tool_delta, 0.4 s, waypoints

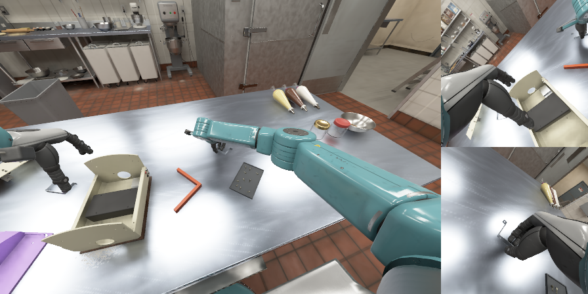R -11 511 496, 0 100 0, 56 0 83, 12, tips 15 33 124, 21 59 126, 4 59 125. L -346 282 216, 0 100 1, 21 1 -98, 94, tips 15 8 124, 21 -101 126, 4 -101 125. Base. Head -18 45. Camera 526, 0 71 71, 100 0 0

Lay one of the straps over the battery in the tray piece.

R500500500500500500488t500507500i500491500m500492500 L500500500500500500499t500500500i500501500 B500500500
